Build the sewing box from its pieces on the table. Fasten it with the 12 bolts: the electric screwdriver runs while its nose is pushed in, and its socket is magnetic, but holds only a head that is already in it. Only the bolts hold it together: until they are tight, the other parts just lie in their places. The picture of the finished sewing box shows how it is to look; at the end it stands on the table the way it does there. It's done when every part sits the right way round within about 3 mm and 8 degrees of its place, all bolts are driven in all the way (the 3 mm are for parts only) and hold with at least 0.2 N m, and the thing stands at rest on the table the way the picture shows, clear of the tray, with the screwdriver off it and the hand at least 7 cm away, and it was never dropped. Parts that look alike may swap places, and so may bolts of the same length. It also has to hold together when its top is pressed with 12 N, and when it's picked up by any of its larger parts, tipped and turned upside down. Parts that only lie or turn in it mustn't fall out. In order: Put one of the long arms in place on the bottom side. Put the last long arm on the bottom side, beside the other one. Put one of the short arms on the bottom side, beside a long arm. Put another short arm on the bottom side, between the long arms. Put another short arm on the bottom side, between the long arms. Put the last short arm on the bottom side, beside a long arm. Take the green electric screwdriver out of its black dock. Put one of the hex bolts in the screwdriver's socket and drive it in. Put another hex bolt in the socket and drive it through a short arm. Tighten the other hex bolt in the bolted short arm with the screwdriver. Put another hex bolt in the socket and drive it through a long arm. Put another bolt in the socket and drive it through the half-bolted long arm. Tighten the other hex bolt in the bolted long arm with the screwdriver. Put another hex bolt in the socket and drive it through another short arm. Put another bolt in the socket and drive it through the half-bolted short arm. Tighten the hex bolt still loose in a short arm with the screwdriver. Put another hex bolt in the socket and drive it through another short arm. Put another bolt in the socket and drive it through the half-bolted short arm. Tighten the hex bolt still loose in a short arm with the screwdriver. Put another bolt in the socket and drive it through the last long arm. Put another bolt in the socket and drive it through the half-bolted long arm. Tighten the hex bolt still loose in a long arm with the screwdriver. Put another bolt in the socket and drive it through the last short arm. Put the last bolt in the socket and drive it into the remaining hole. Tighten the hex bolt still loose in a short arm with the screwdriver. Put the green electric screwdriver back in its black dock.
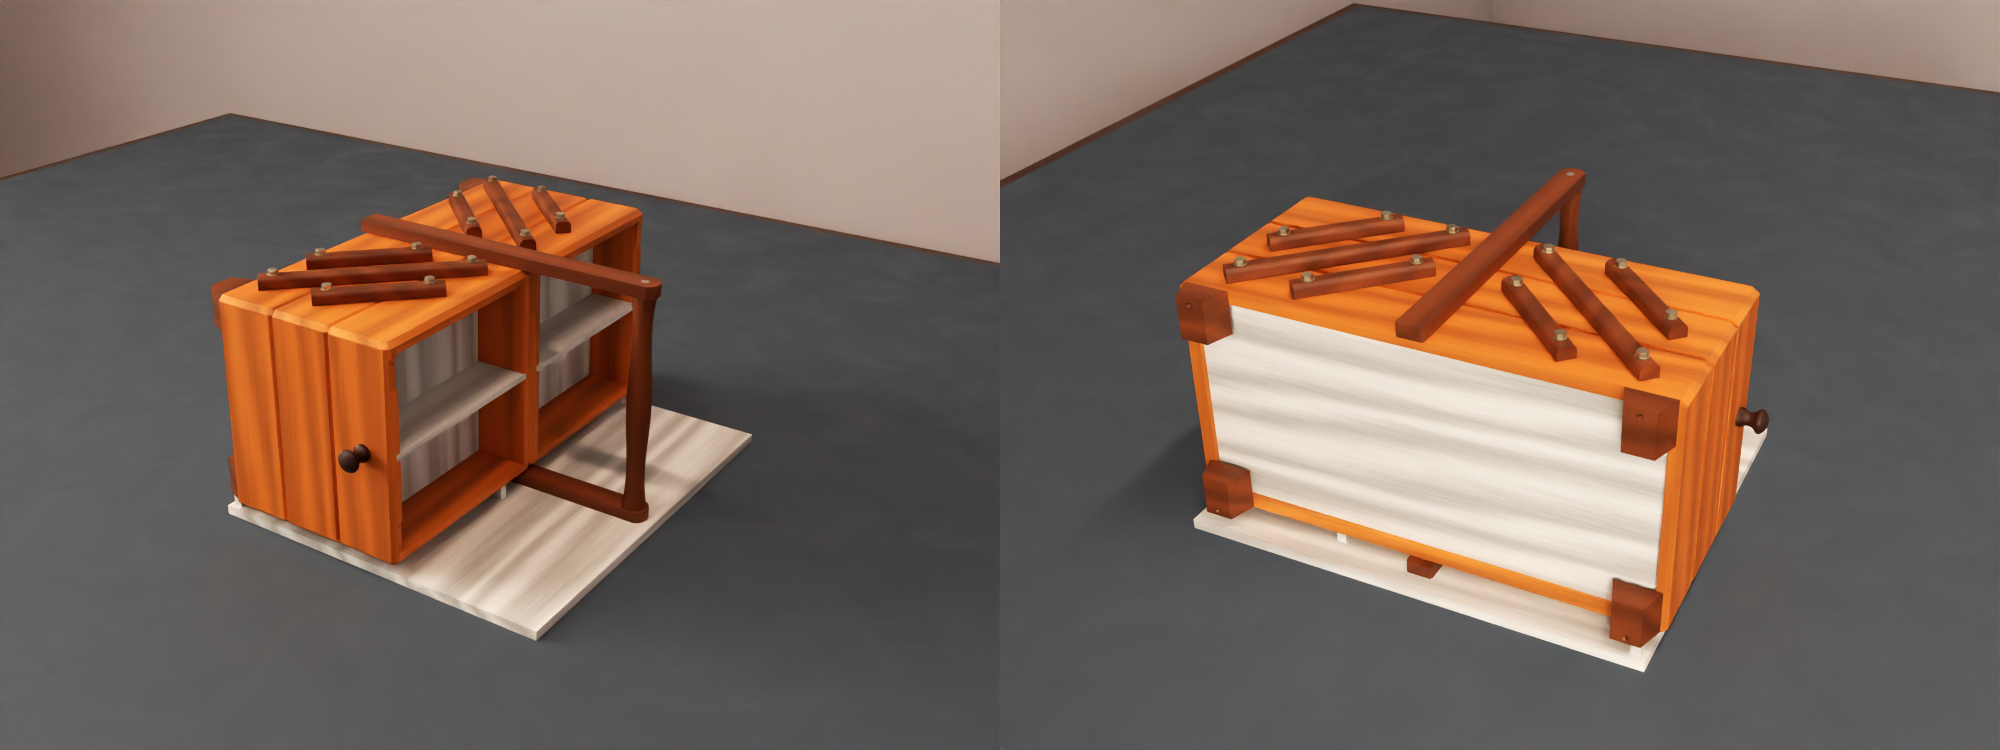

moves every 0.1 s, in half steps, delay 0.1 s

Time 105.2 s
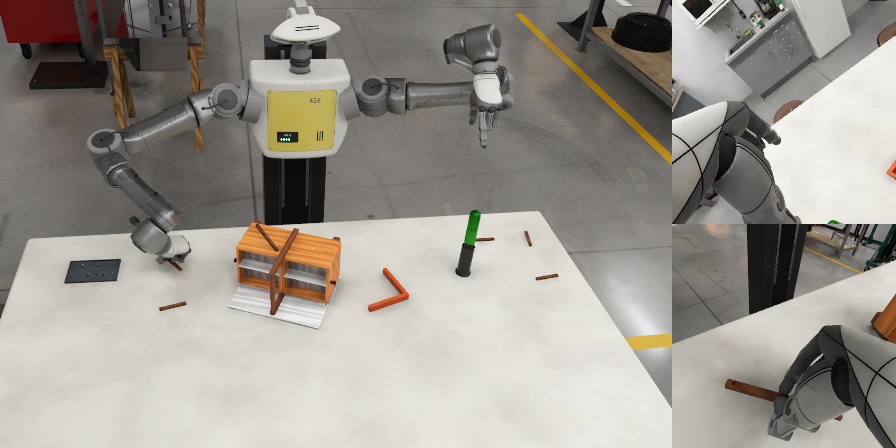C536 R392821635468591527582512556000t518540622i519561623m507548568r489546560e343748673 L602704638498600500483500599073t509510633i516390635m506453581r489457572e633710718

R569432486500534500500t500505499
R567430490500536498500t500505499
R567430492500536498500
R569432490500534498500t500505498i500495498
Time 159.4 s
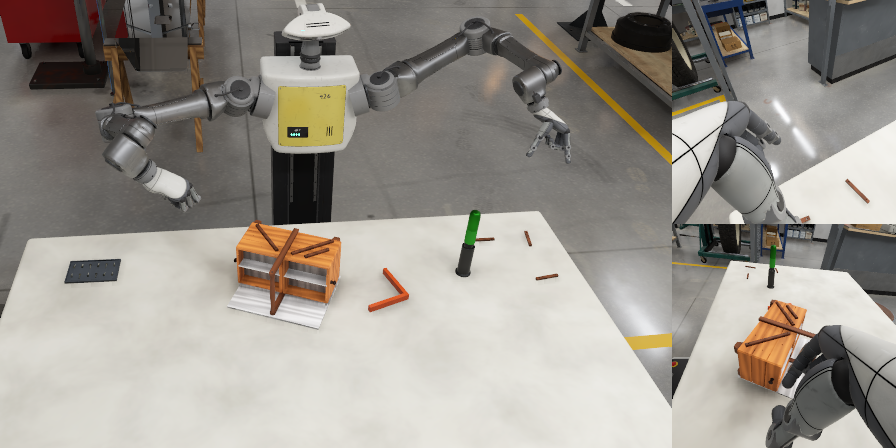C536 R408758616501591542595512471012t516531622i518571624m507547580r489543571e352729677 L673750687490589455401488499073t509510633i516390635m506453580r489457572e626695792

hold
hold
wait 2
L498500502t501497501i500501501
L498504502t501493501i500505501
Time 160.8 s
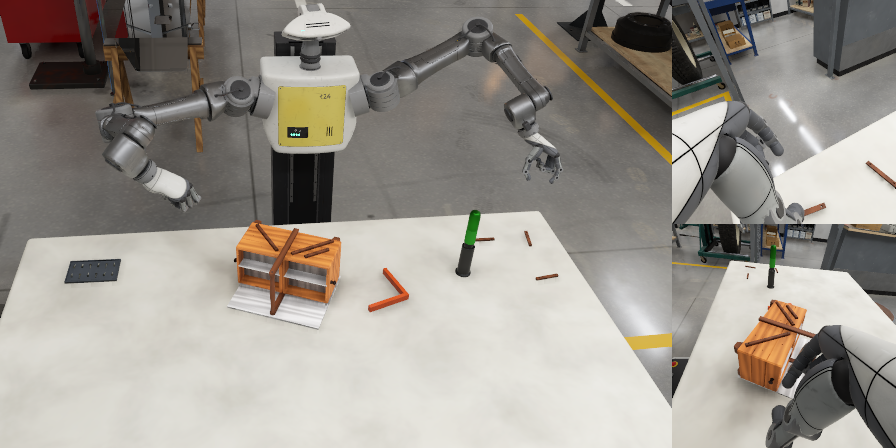C536 R408758616501591542595512471012t516531622i518571624m507547580r489543571e352729677 L672781692491590457401489499032t514483624i517417625m506453580r489457572e628695789

L493586516t502490496i501510497
L493586516t501493499i501510499
L495586516i501505500
L495588516t500497500i500505500
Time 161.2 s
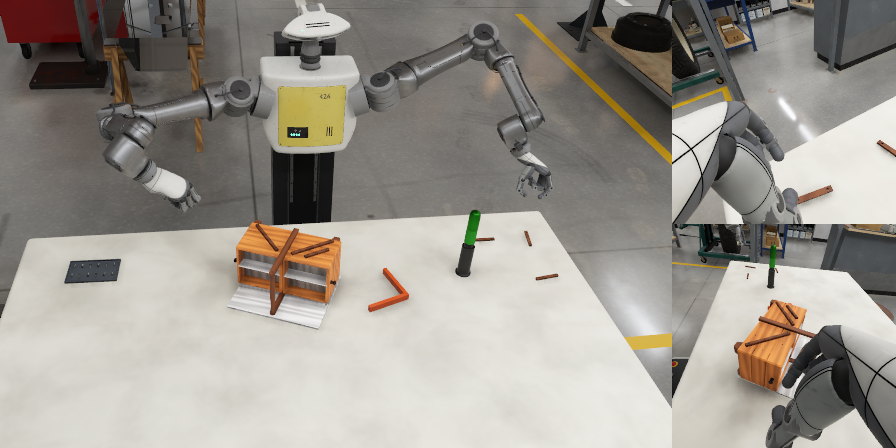C536 R408758616501591542595512471012t516531622i518571624m507547580r489543571e352729677 L671798694491590457401489499019t515475622i518426624m506453580r489457572e631697783

L495590518t500497500i500503500
L495584516t500497500
L493574514t500500499i500501500
L495550510t500496499i501506498m500500499r500500498
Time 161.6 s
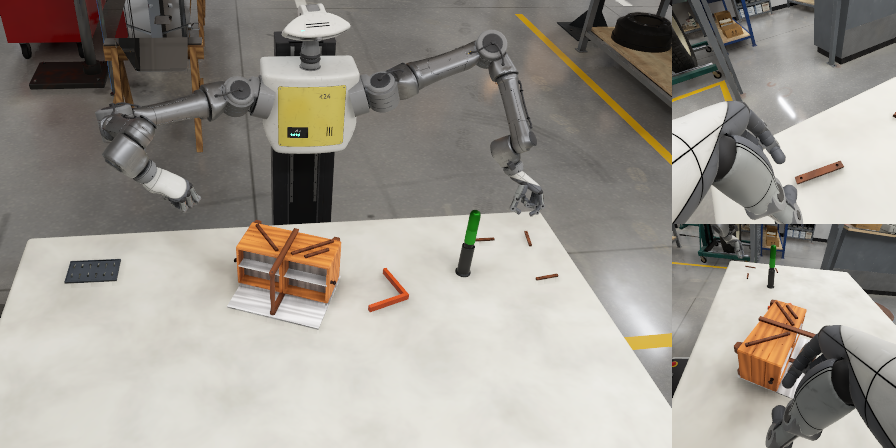C536 R409758616501591542595512472012t516531622i518571624m507547580r489543571e352729677 L670817697491590457401489499015t516472622i518429624m507453580r489457572e636700772

L498524504t501490498i502511496m500500496r500500497
L498508502t501485497i503515494r500500497
Lt500500501i499496502m500500502r500500501
Lm500500502
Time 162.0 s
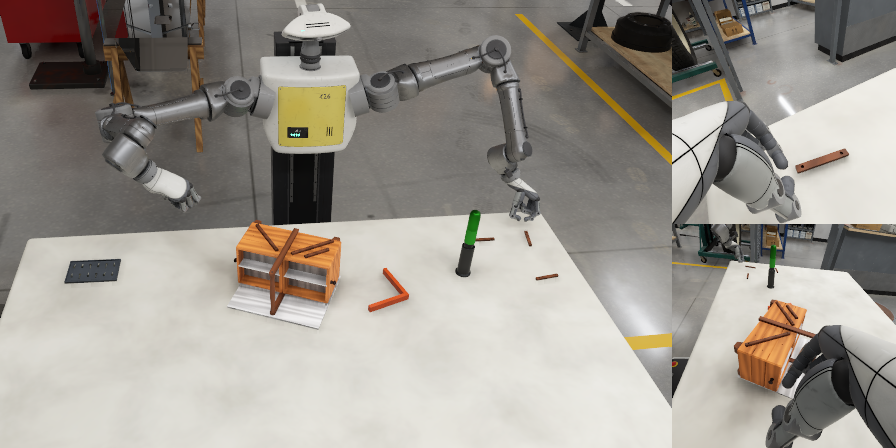C536 R408758616501591542595512472012t516531622i518571624m507547580r489543571e352729677 L670821698491590457401489499003t517464621i519436622m507453578r489457570e638701769

L500498502m500500502
Lm500500501
hold
hold
hold
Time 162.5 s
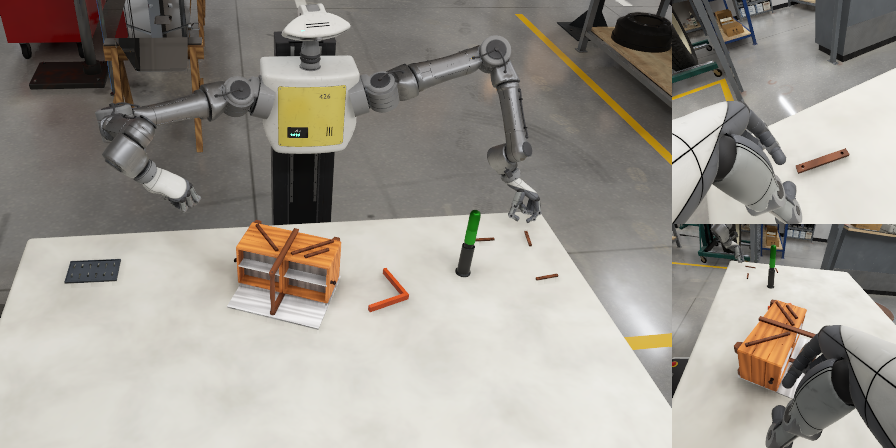C536 R408758616501591542595512472012t516531622i518571624m507547580r489543571e352729677 L670821698491590457401489498011t516469622i518429624m507453580r489457571e638701769

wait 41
L498498500t500502500i500498500
L499500492t499505500i499495500
L501504482t499505500
L502510468500498500500
L503514456
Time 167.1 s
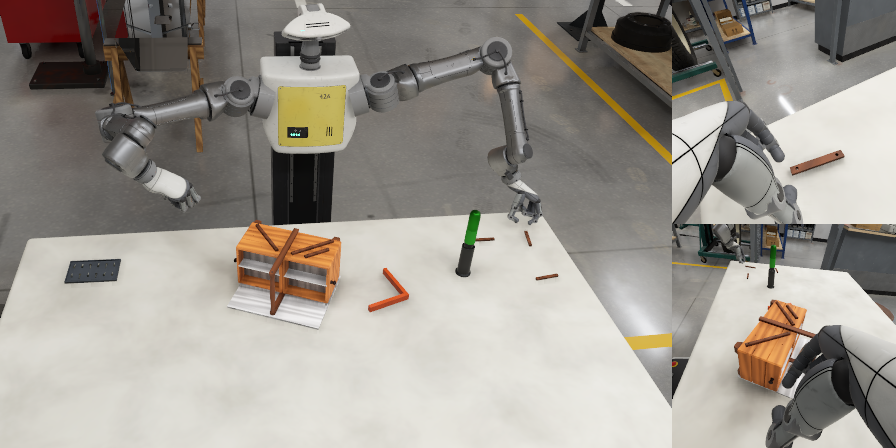C536 R408758616501591542595512471012t516531622i518571624m507547580r489543571e352729677 L670822694491590457401489498018t516474622i517425624m507453580r489457571e639703765

L501514450500498500500
L499512456
L498514474
L501516490
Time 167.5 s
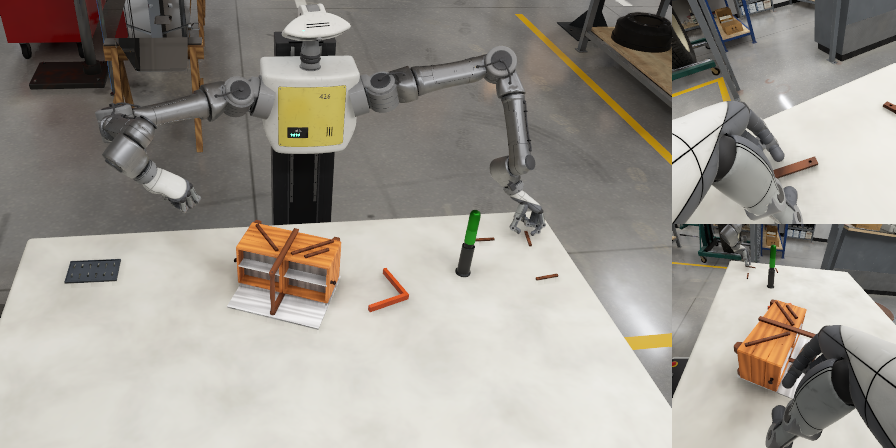C536 R409758616501591542595512472012t516531622i518571624m507547580r489543571e352729677 L670826684491590457401489497019t516474622i517424624m507453580r489457571e641706756

L500512498
L500506500
L494502502
L488498501
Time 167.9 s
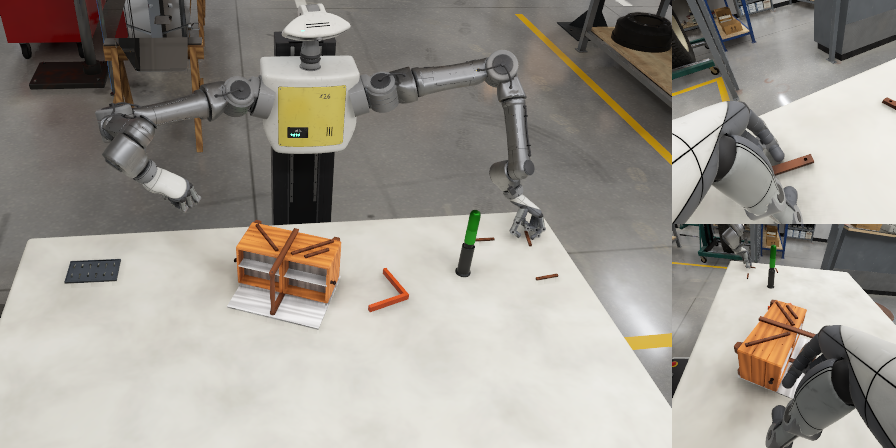C536 R409758616501591542595512472012t516531622i518571624m507547580r489543571e352729677 L670828684492590457401489497019t516474622i517424624m507453580r489457571e641707753

L488496501
L488494501
L488494503
L488492503
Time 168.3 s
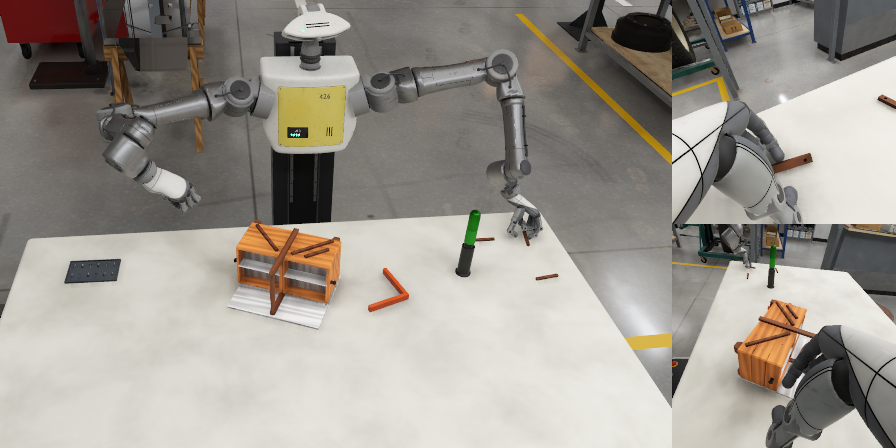C536 R408758616501591542595512472012t516531622i518571624m507547580r489543571e352729677 L668827684492590457401489497019t516474622i517424624m507453580r489457571e641706754

L488492501
L488494501
hold
L496500502
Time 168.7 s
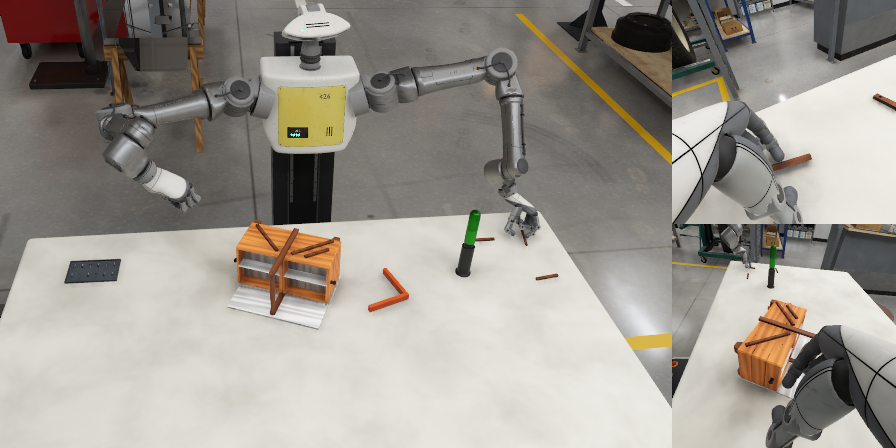C536 R408758616501591542595512472012t516531622i518571624m507547580r489543571e352729677 L666826684492590457401489497019t516474622i517424624m507453580r489457571e641706755

L500506502
L502508500
L498502500
L492496501
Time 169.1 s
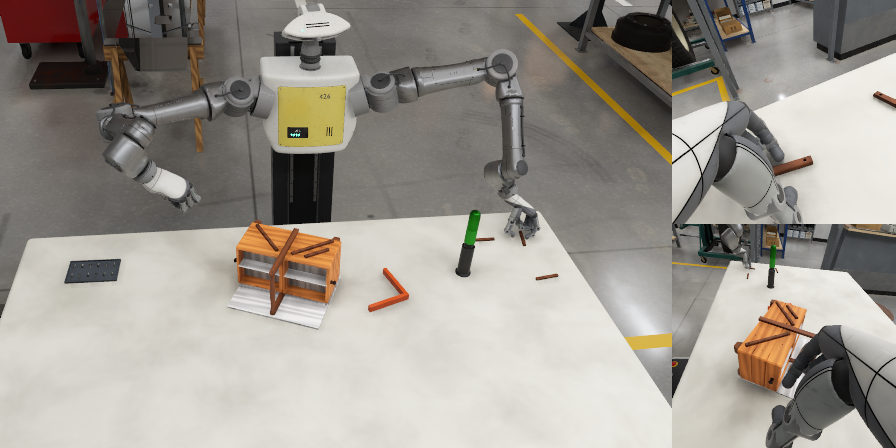C536 R409758616501591542595512472012t516531622i518571624m507547580r489543571e352729677 L666828684492590457401489497019t516474622i517424624m507453580r489457571e641706754

L488494503
L488494503
L488492501
L488492501
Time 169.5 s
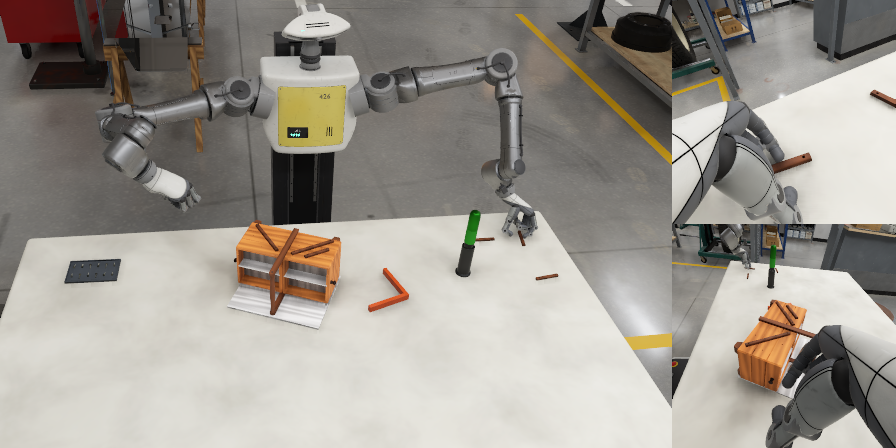C536 R408758616501591542595512472012t516531622i518571624m507547580r489543571e352729677 L663826684492590457401489497019t516474622i517424624m507453580r489457571e641706755

L488496501
L490498501
L494496502
L498490504t500498500i500503500
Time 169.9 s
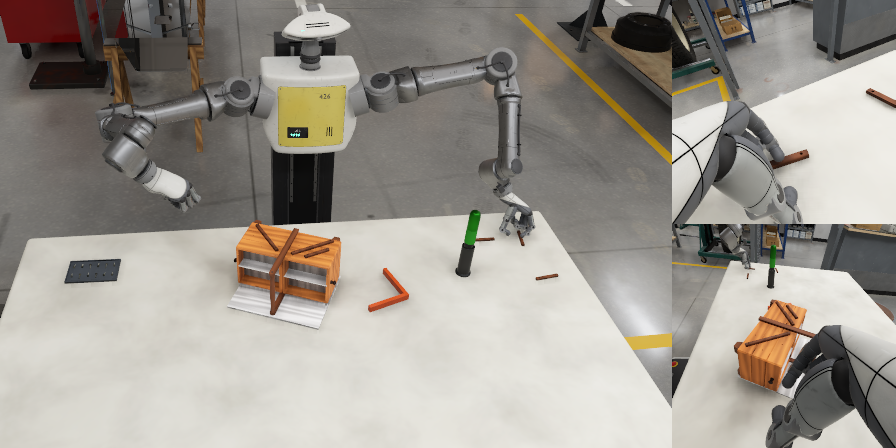C536 R408758616501591542595512472012t516531622i518571624m507547580r489543571e352729677 L661826684492590457401489497019t516474622i517424624m507453580r489457571e641706755

L499482510t500499500i500502499
L501480518t501491498i502510497m500500498r500500499
L504482536t502481494i504519492m500500496r500500497
L507486549t503474491i505524488
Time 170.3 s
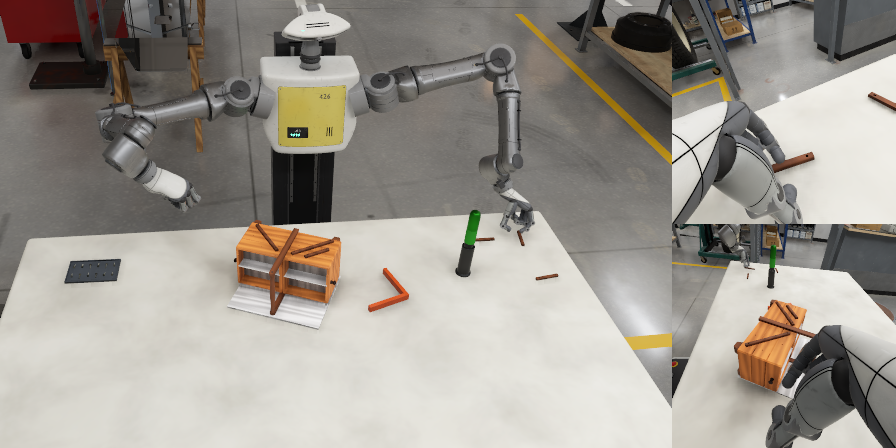C536 R408758616501591542595512472012t516531622i518571624m507547580r489543571e352729677 L662823688492590457401489497006t517466620i519434621m507453578r489457570e640703761

L505490542498500500500t499504502i498495503m500500502r500500501
L502492528i497486507
L501496512
Li497495501
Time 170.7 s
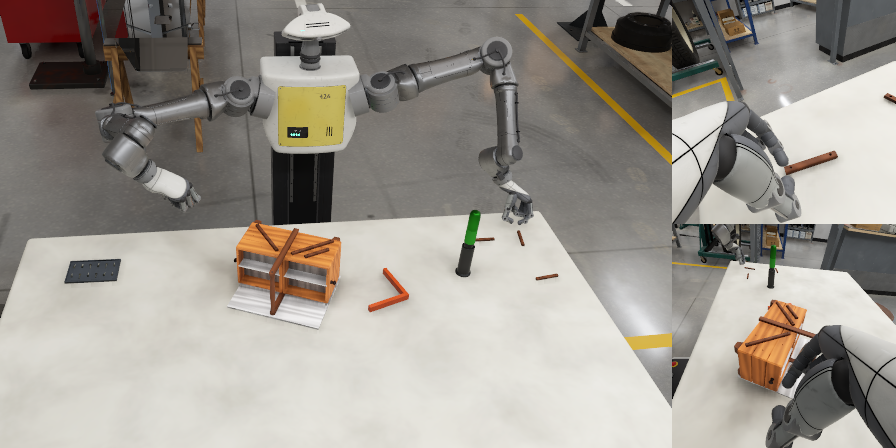C536 R408758616501591542595512471012t516531622i518571624m507547580r489543571e352729677 L663821694492590456401490497010t517468622i519430624m507453580r489457571e638702767

hold
L500498502
hold
hold
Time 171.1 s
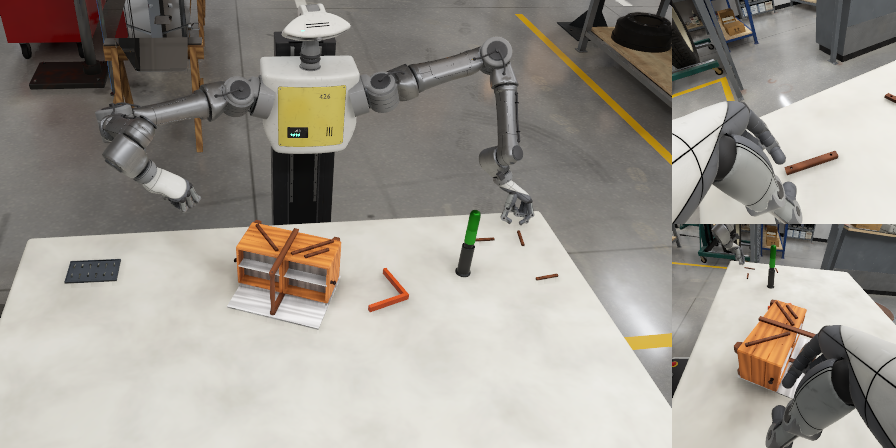C536 R408758616501591542595512472012t516531622i518571624m507547580r489543571e352729677 L663821694492590456401489497012t516469622i518429623m507453580r489457571e638702767

hold
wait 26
L500500500t500497500i500502500
L502502494
L507508482t501491497i502509497m500500498r500500499
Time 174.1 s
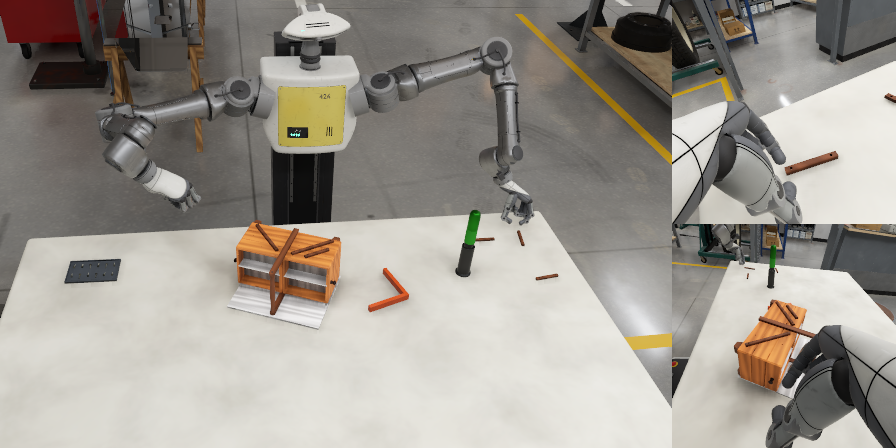C536 R408758616501591542595512472012t516531622i518571624m507547580r489543571e352729677 L663822693492590456401489497009t517467622i518431624m507453580r489457571e638702766

L514516465500498500500t502483494i503517493m500500496r500500497
L517524457t502481493i504518491
L512526467t499505502i499495503m500500502r500500502
L507520480m500500502r500500503
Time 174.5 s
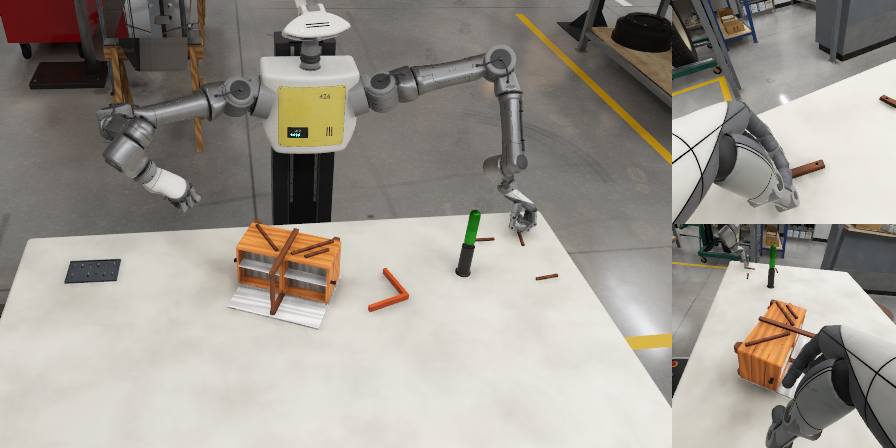C536 R409758616501591542595512472012t516531622i518571624m507547580r489543571e352729677 L666827686492590456401489496000t519455619i521443619m507453577r489457569e641706756

L503512492i498490505m500500503
L500506500i498496501
Li499499500
Lm500500501
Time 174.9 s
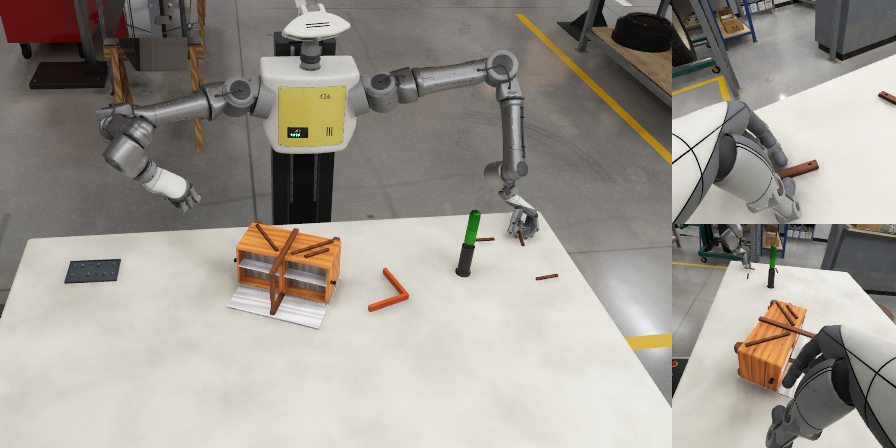C536 R408758616501591542595512472012t516531622i518571624m507547580r489543571e352729677 L667829685492590456401489496006t517465622i518433623m507453580r489457571e641707754

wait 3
L500500502
L500502502
L500504502
L498504502
L498506502i500499501
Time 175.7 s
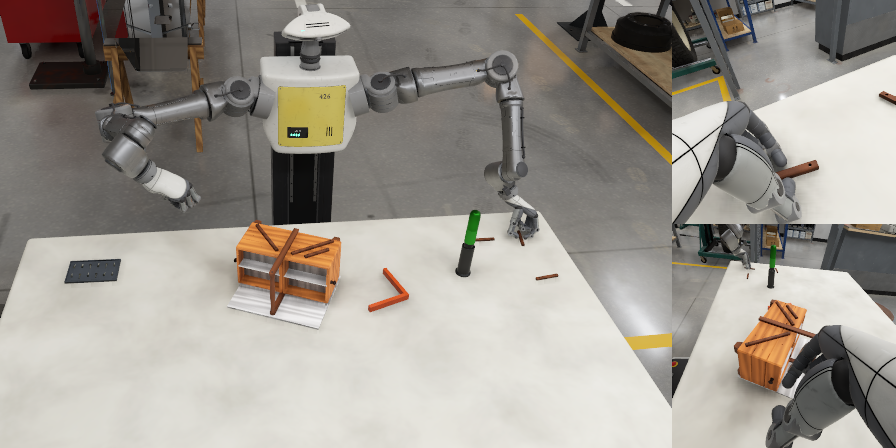C536 R408758616501591542595512472012t516531622i518571624m507547580r489543571e352729677 L667829684492590456401490496006t517465622i518434623m507453580r489457571e642707753

Lt500499500i500500501
L498504502t501497500i500503501
hold
Li500500501
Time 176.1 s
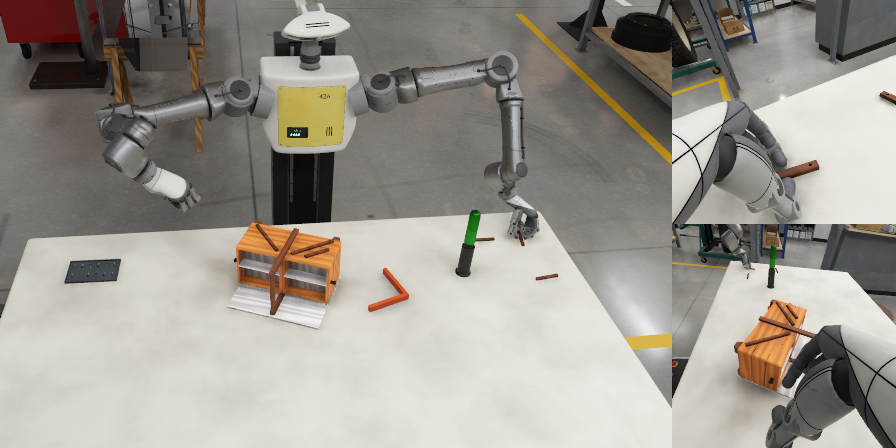C536 R408758616501591542595512472012t516531622i518571624m507547580r489543571e352729677 L667829685493590456401490496002t517463622i519436622m507453580r489457571e642707753

Lt500495499i500503500m500500497r500500497
Lt500494498i500503499
Lm500500496r500500497
Lt500497499i500502500m500500497r500500497
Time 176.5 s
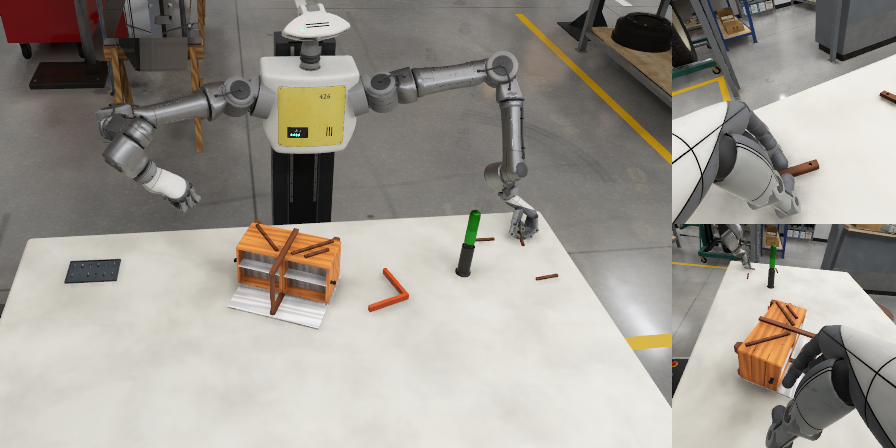C536 R408758616501591542595512472012t516531622i518571624m507547580r489543571e352729677 L667830684492590456401490496000t518460621i519438621m507453577r489457568e642707753

L498504502t500498500m500500497r500500497
Lt500498500m500500497r500500497
Lm500500497r500499497
Lt500497499i500502500m500500497
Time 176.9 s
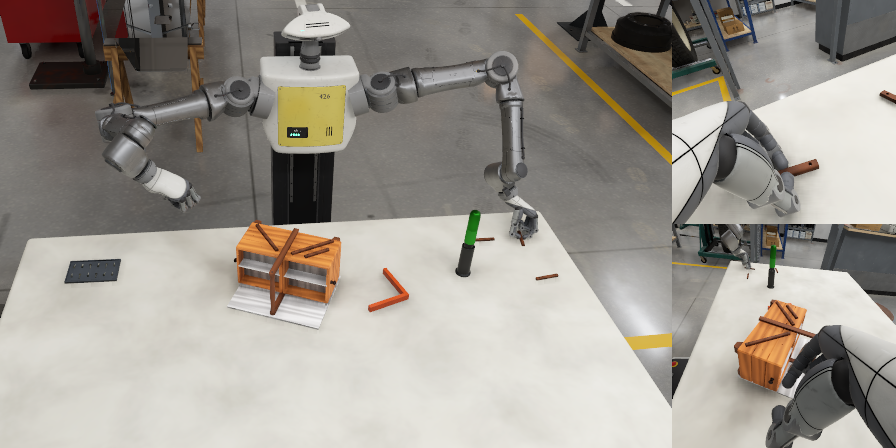C536 R408758616501591542595512472012t516531622i518571624m507547580r489543571e352729677 L667830684493590456401490496000t518460621i519438622m507453573r489456564e642707753

Lt500497499m500499497r500499498
Lt500497499r500499498
Li500503500m500499498
Lt500496499m500499498r500499498
Lt500496499r500499498
Lt500496499
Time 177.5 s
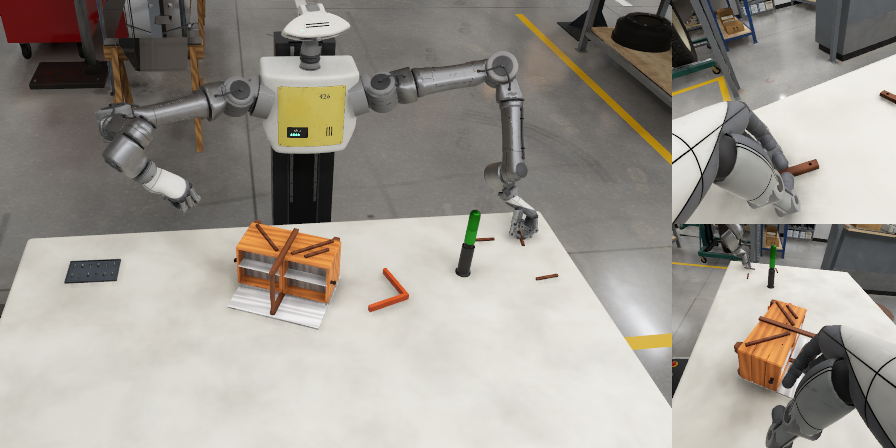C536 R408758616501591542595512472012t516531622i518571624m507547580r489543571e352729677 L667829685493590456401490496000t518460621i519439622m507452569r489455561e642707753

Lt500496499m500500499r500499499
Lt500496499
Lt500496499
Lt500496499e503520516
Lt500496499
Lt500496499
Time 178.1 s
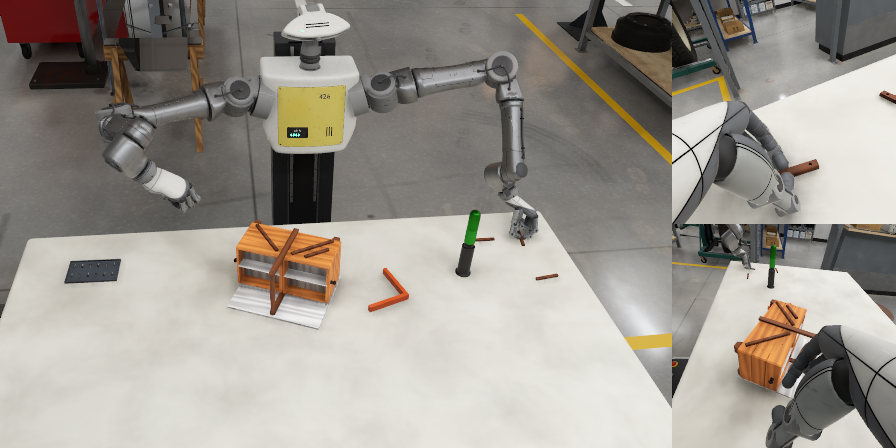C536 R408758616501591542595512472012t516531622i518571624m507547580r489543571e352729677 L667829684493590456401490496000t518460621i519439622m507452568r489453560e642709755

L498506502t500496499
Lt500496499
Lt500496499
L498504502t500496499
L498502502t500496499
L494494504t500496499
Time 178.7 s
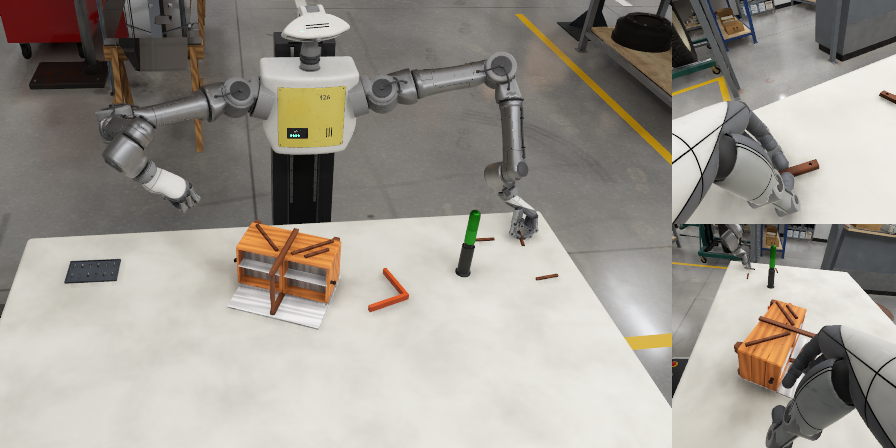C536 R408758616501591542595512472012t516531622i518571624m507547580r489543571e352729677 L667829684492590456401490496000t518460622i519439622m507452568r489453560e642709756

L486486503500498500500t500495499i501504499
L462476505500490500500t500496499i501505498
L435472508500482500500t500495499
L415470508500476500500t500495498i501505498
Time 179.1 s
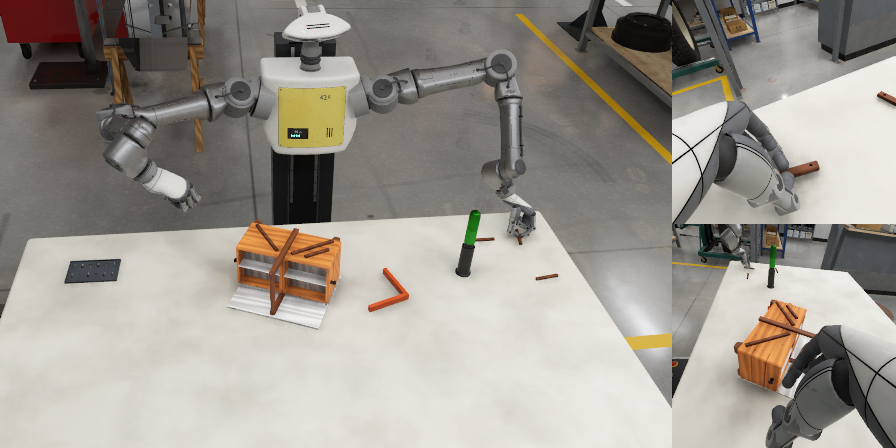C536 R409758616501591542595512472012t516531622i518571624m507547580r489543571e352729677 L662826685495590456401490491000t518459622i519439623m507452568r489453560e641707758

L406468504500472500500t500495498i501505498
L402468504500472500500t500494498
L400472501500472502500t500495498
L400474495502470502500t500495498
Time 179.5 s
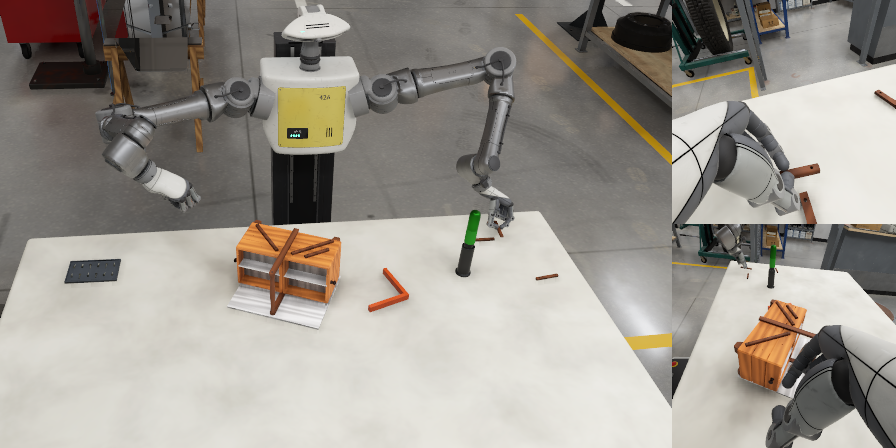C536 R408758616501591542595512472012t516531622i518571624m507547580r489543571e352729677 L642819686504589455405490471000t518459622i520439623m507452568r489453560e642708754

L400476489502470500500t500495498i500505498
L398476489500470500500t500495498
L396476491500468502500t500495498
L398474491500468502500t500494498i501505498
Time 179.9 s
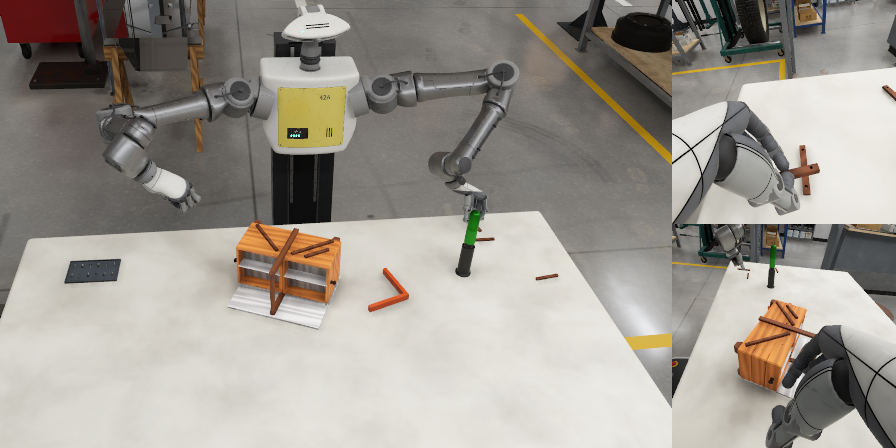C536 R408758616501591542595512472012t516531622i518571624m507547580r489543571e352729677 L618813683515590458416489447000t518459622i519440623m507452568r489453560e643717738

L398472489502470500500t500494498
L401472485502470500500t500494498e474550378
L403474482500468500500t500495498e458530369
Re502504496 L403474478500468500500t500495498e445508364
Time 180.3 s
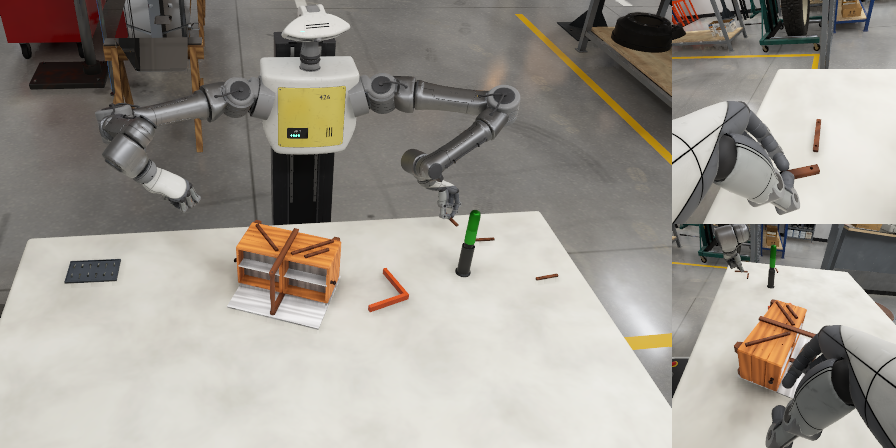C536 R408758616501591542595512472012t516531622i518571624m507547580r489543571e352727677 L600807680523590462428489431000t518458622i519440623m507452568r489453560e638726713

L401476477502470502500t500495498e432494369
L401476475502470502500t500495498e424482377
L401474475500468500500t500495498e415466386
Re504510494 L404472474500468500500t500495498e410456400
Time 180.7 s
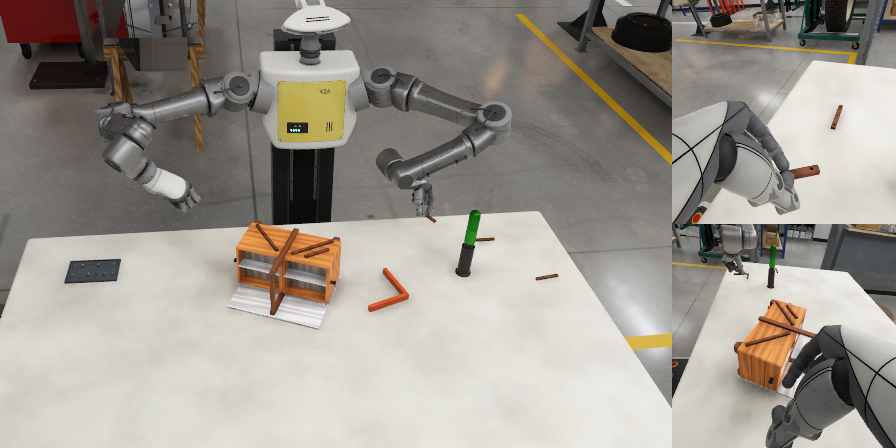C536 R408759616501591542595512472012t516531622i518571624m507547580r489543571e351727678 L580802675531590469446489416000t518458622i519440623m507452568r489453560e622723686

L406470470500468502500t500495498e409442416
Re505512492 L410470466502468502500t500494498i501506497e416452436
L410466460500468502500t500494498
L412470460500468502500t500494498
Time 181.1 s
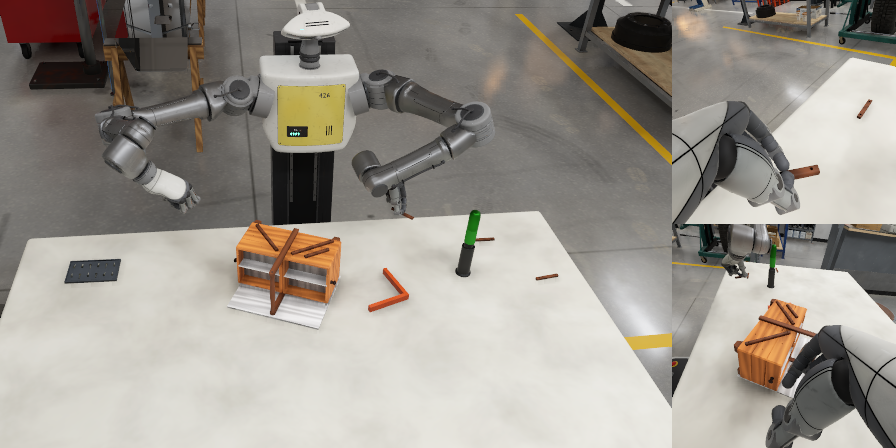C536 R408758616501591542595512472012t516531622i518571624m507547580r489543571e352729677 L558795666539589478471489405000t518458622i519440623m507452568r489453560e604714670

L413472458500468502500t500494498
L413474454500468502500t500494498e433498459
L413474452498468502500t500494498
L415476452498470502500t500494497
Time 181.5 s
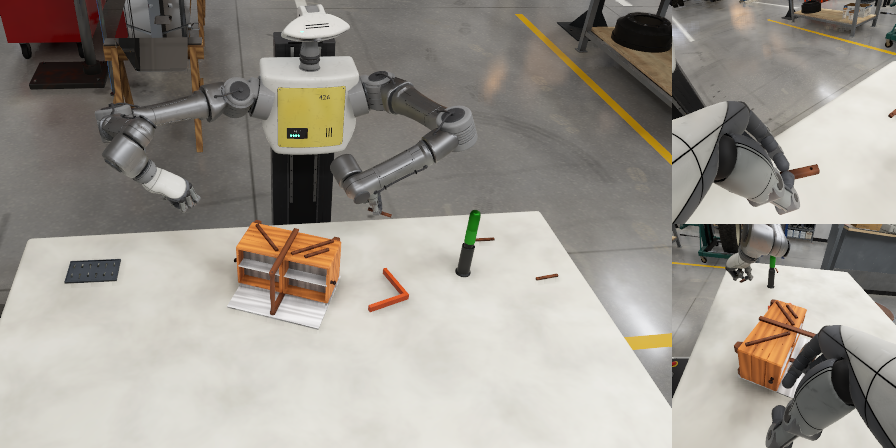C536 R408758616501591542595512472012t516531622i518571624m507547580r489543571e352728677 L540789657543589489495490401000t518458623i519440623m507452568r489453560e589713661

L417474450498470504500t500494497
L417472448498470504500t500494497
L417474448498470502500t500494498
L419476445498470500500t500494498
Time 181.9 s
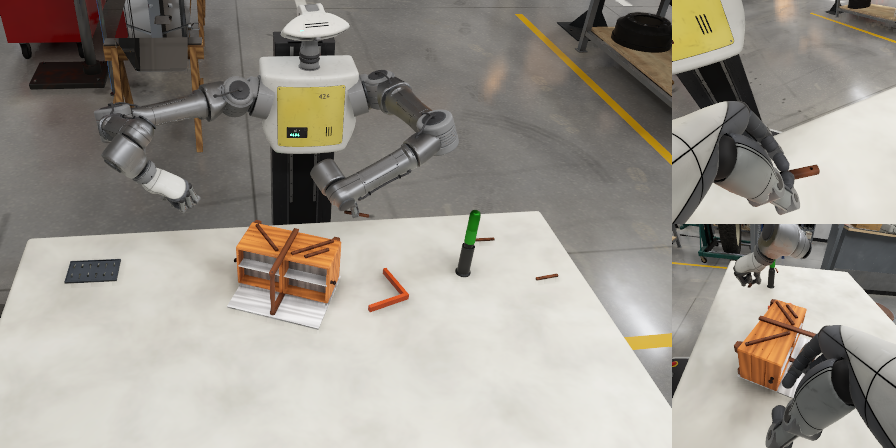C536 R408758616501591542595512472012t516531622i518571624m507547580r489543571e352728677 L522783646544590499517490402000t518458622i519440623m507452568r489453560e575714656

L420478443498470502500t500494498
L422482439498470502500t500494498
L424488437496470502500t500494497
L430504435496472502500t500494497
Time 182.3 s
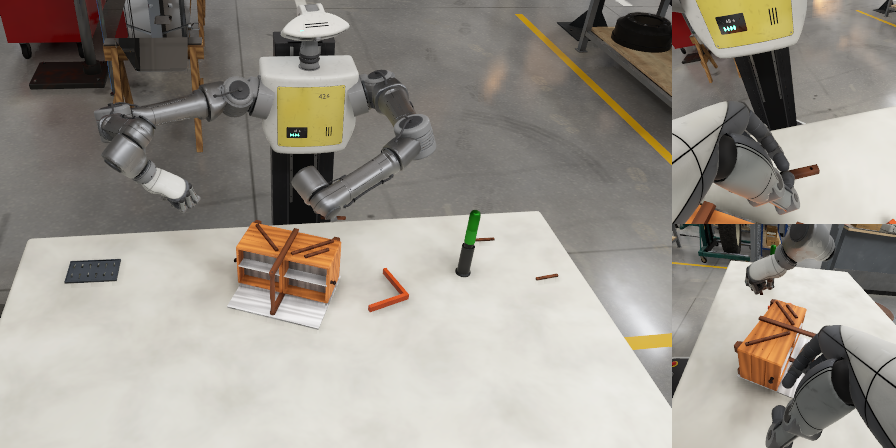C536 R408758616501591542595512472012t516531622i518571624m507547580r489543571e351728677 L507780634544589508537490408000t518458623i519440623m507452568r489453560e558717652

L436518436496474502500t500494497
L451526451498480502500t500494498
L468526470498486500500t500494498
L485520487t500494498
